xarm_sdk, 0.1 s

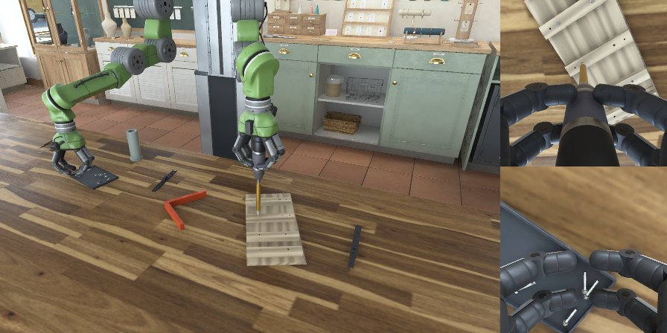R 572 -218 26, 8 4 -100, 42 -91 0, 9, tips 18 -13 130, 18 12 131, -18 13 130, -18 -13 131. L 542 447 176, 0 0 -100, 9 100 0, 11, tips 19 14 130, 18 -13 130, -18 -11 130, -18 12 130. Base. Camera 1277 779 589, -80 -39 -46, -43 90 -1
right.set_servo_cartesian([571.9, -217.6, 26.1, -179.9, -4.9, 25.1])
right.set_gripper_position(62)
right.move_thumb(18.4, -12.7, 130.3)
right.move_index(18.4, 12.5, 130.5)
right.move_middle(-18.4, 13.1, 130.4)
right.move_ring(-18.4, -12.8, 130.8)
left.set_servo_cartesian([542.4, 446.6, 176.2, 179.9, -0.3, 174.8])
left.set_gripper_position(72)
left.move_thumb(18.8, 13.9, 130.1)
left.move_index(18.4, -12.7, 130.0)
left.move_middle(-18.4, -11.1, 130.4)
left.move_ring(-18.4, 12.2, 130.3)
base.move(0.0, 0.0, 0.0)

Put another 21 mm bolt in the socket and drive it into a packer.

right.set_servo_cartesian([571.8, -217.7, 26.2, -179.9, -5.0, 25.1])
right.move_thumb(18.4, -12.5, 130.3)
right.move_index(18.4, 12.7, 130.0)
right.move_middle(-18.4, 13.2, 130.3)
right.move_ring(-18.4, -12.5, 130.3)
left.set_servo_cartesian([541.6, 446.1, 172.6, 179.9, -0.2, 174.8])
left.set_gripper_position(0)
left.move_thumb(18.6, 10.2, 127.9)
left.move_index(21.4, -4.7, 125.2)
left.move_middle(-15.4, -5.1, 126.7)
left.move_ring(-15.4, 3.3, 125.3)
base.move(0.1, 0.0, 0.0)
